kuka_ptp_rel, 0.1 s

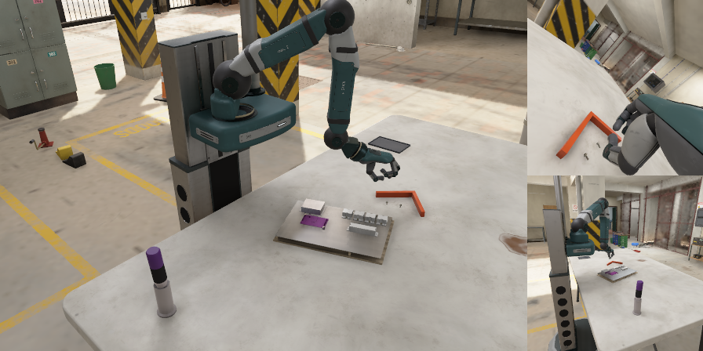R joints -45 54 130 -59 0, 391 348 88, 22 22 -95, 68 66 31, 1, tips 18 35 106, 18 59 108, 6 43 74. Torso joints 716. Base. Camera 1097 -777 815, -67 57 -48, 66 75 -4

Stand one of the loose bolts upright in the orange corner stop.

PTP_REL {A1 0.66, A2 0.56, A3 -1.56, A4 2.70, A5 2.60}
GRIP(1.5)
